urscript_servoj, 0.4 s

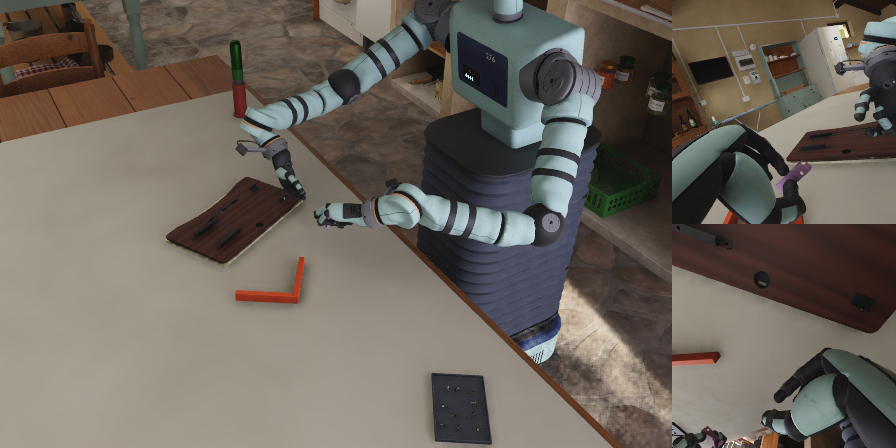R joints 64 18 -19 48 119 -111 151, 595 -17 104, -8 99 -6, -25 -8 -96, 5, tips 13 27 105, 13 52 105, 6 36 62. L joints 37 36 -22 94 71 -45 25, 601 117 102, 18 -58 -80, -88 27 -39, 2, tips 15 -28 91, 16 -48 91, 6 -37 56. Torso joints 206. Base. Camera 1173 1195 1003, -39 -70 -59, -88 48 0
servoj([1.1098, 0.3130, -0.3300, 0.8464, 2.0732, -1.9292, 2.6396]) # right
rq_move(240) # right
set_thumb([0.013, 0.027, 0.105]) # right
set_index([0.013, 0.052, 0.105]) # right
set_middle([0.006, 0.036, 0.062]) # right
servoj([0.6509, 0.6325, -0.3896, 1.6448, 1.2419, -0.7937, 0.4436]) # left
rq_move(248) # left
set_thumb([0.015, -0.028, 0.091]) # left
set_index([0.016, -0.048, 0.091]) # left
set_middle([0.006, -0.037, 0.056]) # left
set_torso([0.206])
set_base([0.000, 0.000, 0.0000])

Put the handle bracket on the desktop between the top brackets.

set_index([0.012, 0.052, 0.105]) # right
servoj([0.6761, 0.6087, -0.4285, 1.5833, 1.4374, -0.6805, 0.0970]) # left
rq_move(255) # left
set_thumb([0.016, -0.031, 0.089]) # left
set_index([0.016, -0.046, 0.091]) # left
